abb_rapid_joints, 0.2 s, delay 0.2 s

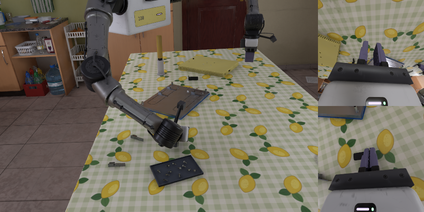R joints 45 40 -65 55 120 -89 62, 491 -287 25, -39 74 -54, 89 47 0, 2. L joints 97 50 -122 108 86 -63 86, 481 269 164, 0 -1 -100, 47 -88 1, 18. Torso joints 371. Base. Camera 1019 -901 571, -63 62 -47, 72 69 -6
T_ROB_R: MoveAbsJ [45.2,39.9,-65.3,55.0,119.7,-88.8,62.4], vmax, fine, tool0;
T_ROB_R: g_MoveTo 1.9;
T_ROB_L: MoveAbsJ [97.1,49.6,-122.1,108.4,86.1,-62.7,86.5], vmax, fine, tool0;
T_ROB_L: g_MoveTo 17.5;
Set_torso [371.2];
Set_base [0.0,0.0,0.0];

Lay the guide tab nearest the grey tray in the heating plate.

T_ROB_R: MoveAbsJ [45.5,42.6,-64.5,60.8,119.9,-88.5,65.7], vmax, fine, tool0;
T_ROB_R: g_MoveTo 0.1;
Set_base [0.0,0.1,0.0];
